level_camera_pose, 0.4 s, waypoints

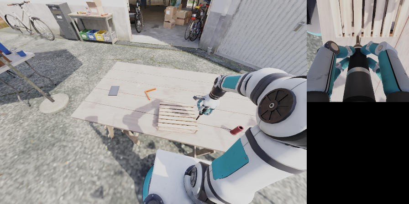R 352 597 405, -3 100 2, 87 1 50, 29, tips 0 -22 145, 22 -7 145, 14 18 145, -13 18 144, -21 -7 145. Base. Head 13 51. Camera 1577, 0 78 63, 100 0 0
R588649351497600502587501550029t500500500i500500500m500500500r500500500l500500500 B500500500 E500500

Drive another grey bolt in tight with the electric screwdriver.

R588649352498600501586501550014t502526483i463517468m477466467r524471470l532510476
